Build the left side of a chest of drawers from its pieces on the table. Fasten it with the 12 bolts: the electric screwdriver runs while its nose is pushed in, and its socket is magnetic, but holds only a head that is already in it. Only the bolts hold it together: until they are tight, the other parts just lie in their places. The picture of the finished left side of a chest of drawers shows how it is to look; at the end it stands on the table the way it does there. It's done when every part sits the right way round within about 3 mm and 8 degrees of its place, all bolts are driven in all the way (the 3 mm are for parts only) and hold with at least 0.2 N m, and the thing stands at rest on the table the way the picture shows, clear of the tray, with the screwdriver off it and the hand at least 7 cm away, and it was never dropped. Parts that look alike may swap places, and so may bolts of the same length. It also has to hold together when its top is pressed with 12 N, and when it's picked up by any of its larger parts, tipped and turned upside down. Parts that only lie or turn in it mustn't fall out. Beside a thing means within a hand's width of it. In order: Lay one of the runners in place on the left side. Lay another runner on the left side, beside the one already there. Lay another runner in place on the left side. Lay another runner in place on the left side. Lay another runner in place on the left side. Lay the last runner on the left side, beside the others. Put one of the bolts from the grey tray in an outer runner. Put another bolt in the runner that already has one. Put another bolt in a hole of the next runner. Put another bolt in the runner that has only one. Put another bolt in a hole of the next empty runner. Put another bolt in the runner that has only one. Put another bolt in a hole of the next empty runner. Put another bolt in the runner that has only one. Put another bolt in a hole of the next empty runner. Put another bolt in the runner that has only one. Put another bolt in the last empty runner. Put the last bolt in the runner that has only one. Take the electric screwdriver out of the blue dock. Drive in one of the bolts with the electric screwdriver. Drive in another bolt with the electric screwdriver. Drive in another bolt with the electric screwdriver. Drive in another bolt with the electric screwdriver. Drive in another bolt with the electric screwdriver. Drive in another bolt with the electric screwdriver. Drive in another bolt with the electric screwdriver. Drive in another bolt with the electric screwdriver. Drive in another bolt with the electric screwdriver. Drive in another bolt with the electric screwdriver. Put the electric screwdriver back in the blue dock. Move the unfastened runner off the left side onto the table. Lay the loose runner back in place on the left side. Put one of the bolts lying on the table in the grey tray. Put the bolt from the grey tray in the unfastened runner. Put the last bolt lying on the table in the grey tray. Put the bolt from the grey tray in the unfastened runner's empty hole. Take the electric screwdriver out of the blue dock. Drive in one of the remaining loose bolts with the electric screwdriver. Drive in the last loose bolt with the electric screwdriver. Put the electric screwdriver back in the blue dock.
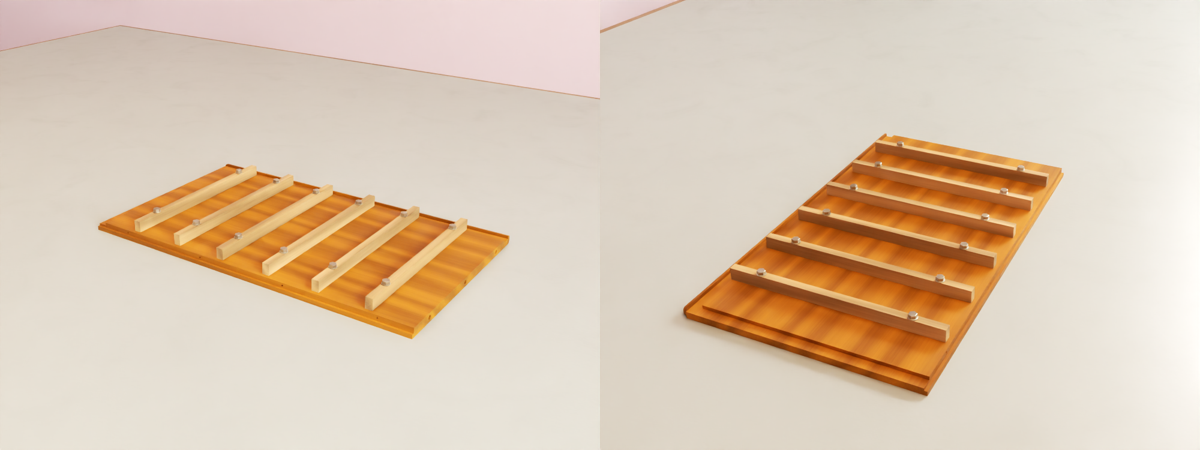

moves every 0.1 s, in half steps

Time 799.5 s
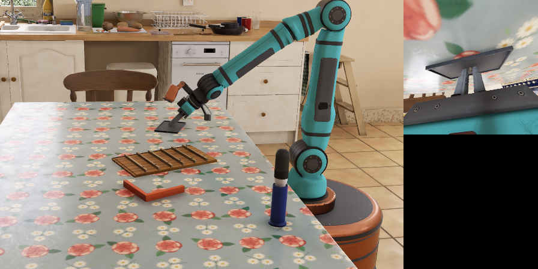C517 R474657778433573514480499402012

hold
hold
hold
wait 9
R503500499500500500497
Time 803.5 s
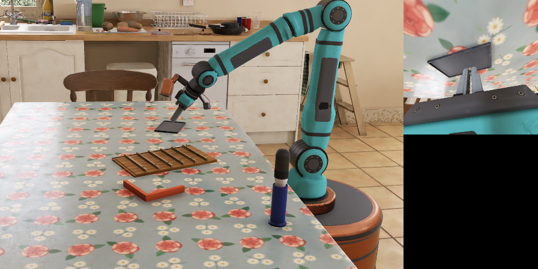C517 R477649770452587514472500404006

R559486353479538441500
R560488348476540442500
R560486348472540444500
R558486347471540446500
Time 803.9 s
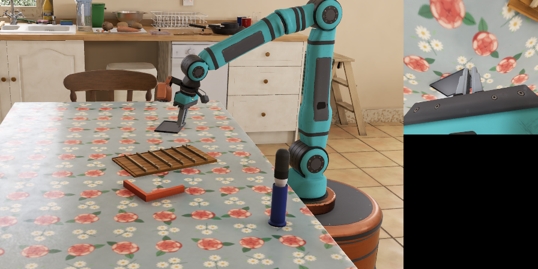C517 R486647746483598509452500412006

R558484347467540448500
R556484346464540448500
R555484345460540451500
R553484344459540452500
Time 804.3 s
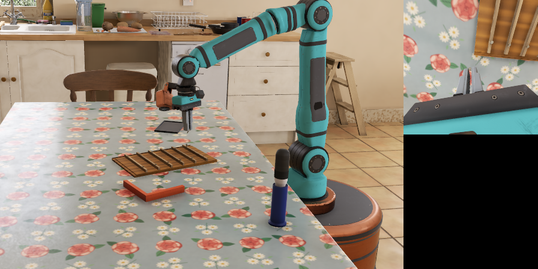C517 R494645722510599491434500425006

R551486343457540456500
R552488346455538459500
R549502358458534466500
R543516378465528473500
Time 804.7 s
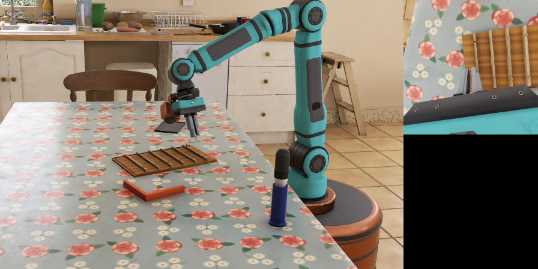C517 R501643698526590466420500439006

R531532411476520482500
R522540443
R513530473
hold
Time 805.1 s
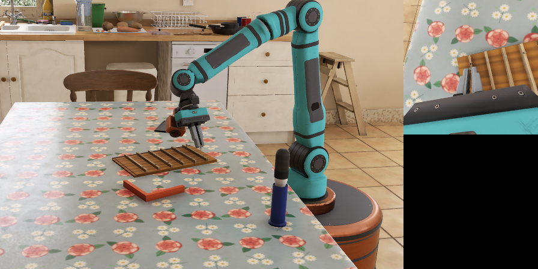C517 R505649686529584454416500446006

R504506498
hold
hold
hold
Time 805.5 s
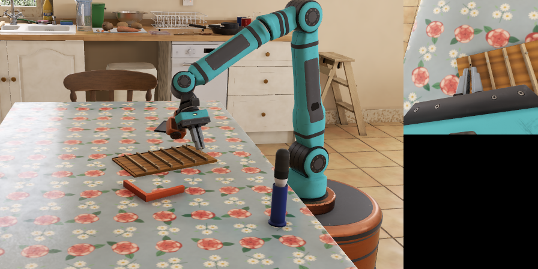C517 R505650685529584454415500447006

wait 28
R505498496
R507500493
R510502488
R511502486
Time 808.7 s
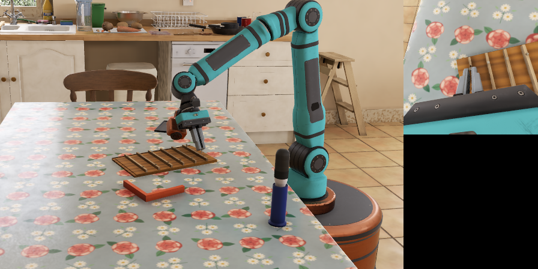C517 R505650685529584454415500447006

R510504488
R509504489
R507504493
hold
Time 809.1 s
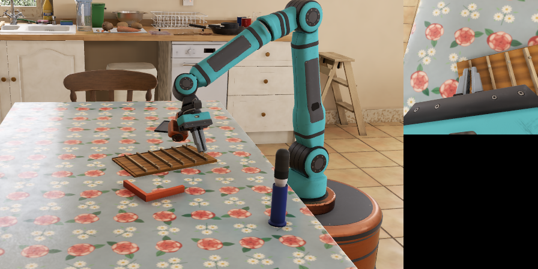C517 R507651682529584454415500447006

hold
hold
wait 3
R502502501
R503508502
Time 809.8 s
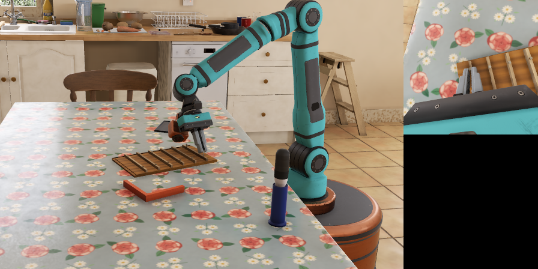C517 R507651682529584454415500447006

hold
R502506501
hold
hold
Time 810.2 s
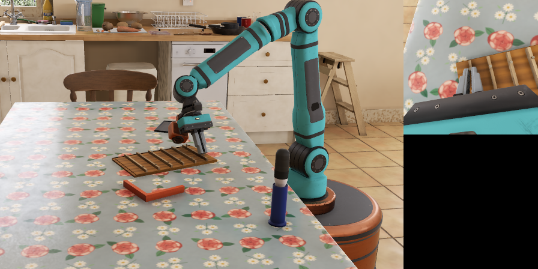C517 R507653682529584454415500447006

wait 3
R503498499
hold
hold
R502498501500500500506
hold
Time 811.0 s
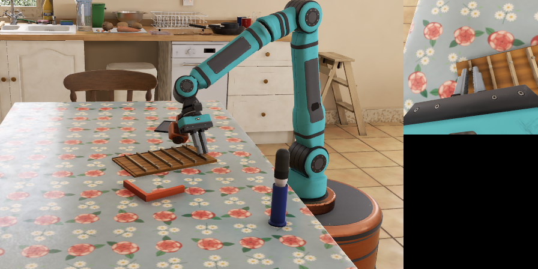C517 R507653682529584454415500447012

hold
hold
hold
R503498499
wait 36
R502496501
R502480501
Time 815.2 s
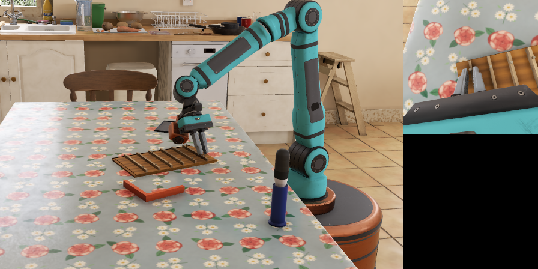C517 R507653682529584454415500447012

R502460497500498500505
R511440483503484502500
R524430463505468503500
R535436442507450507500
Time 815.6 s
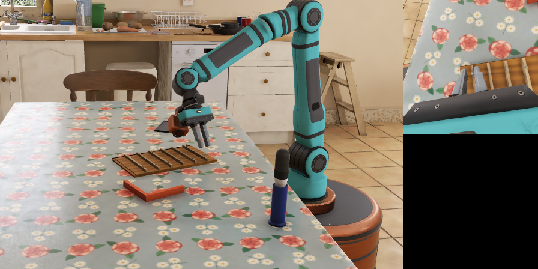C517 R509644679533585458421500439017

R539448428507438507500
R545458419508432510500
R548462419506428509505
R549460420505428510500
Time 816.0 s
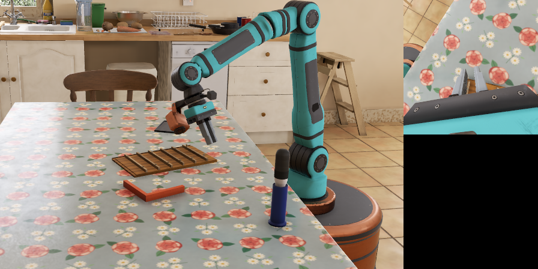C517 R514638668540588473444500417017

R548460419505428510508
R544460417504428512500
R541462414503428514503
R539462413501428513500
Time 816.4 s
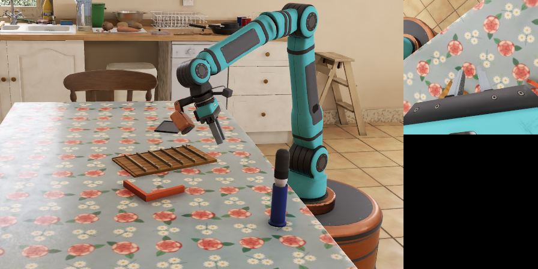C517 R522632653540591494485500401028

R537462412500430512500
R539460411500430512500
R537460410497430512505
R537460412495428511500
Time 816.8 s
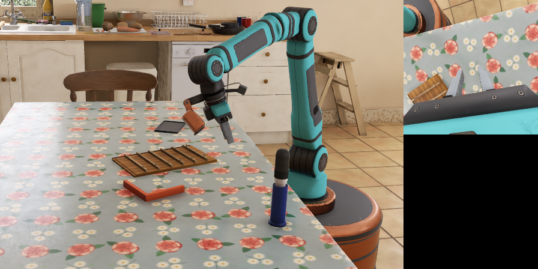C517 R527626639533594508524500403033

R537462412495428511503
R536462414494428510500
R537460412492428512503
R537460412491428511500
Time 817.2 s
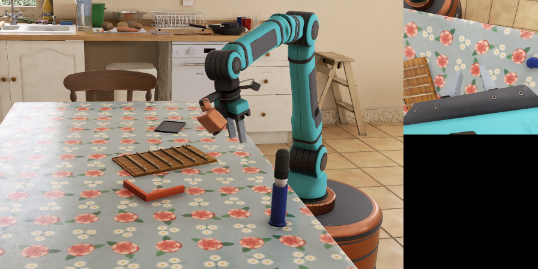C517 R532621627524596516556500417039

R539460411489430510500
R537462410490430508500
R537462410488430507505
R535460408490428505500
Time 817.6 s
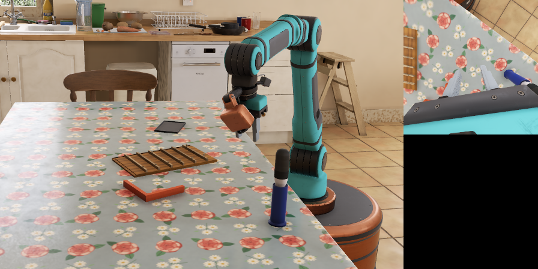C517 R538615610511598518586500449044

R538460408488428504503
R536460407486428503500
R539462406486430503503
R539462406484430502500
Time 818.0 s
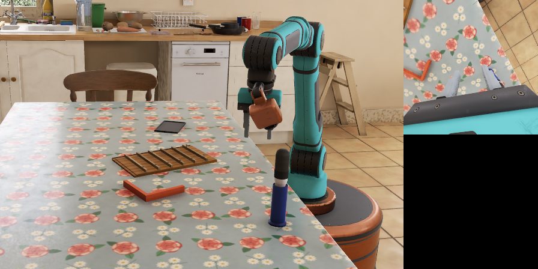C517 R544609595502599513599500486050

R539464406486430500500
R541462407487428499500
R542460408488428497505
R542460413488432497500
